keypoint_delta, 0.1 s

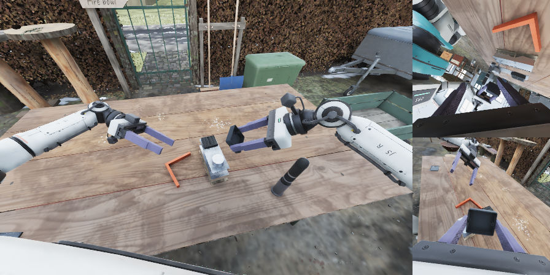R 112 369 338, -70 65 28, 34 -4 94, 79. L -144 375 311, 89 28 -35, 13 58 80, 93. Base. Head 9 47. Camera 587, 0 73 68, 100 0 0

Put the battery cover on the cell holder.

R476507477482472514461437506 L505513496510480492502464506 B500500500 E500500
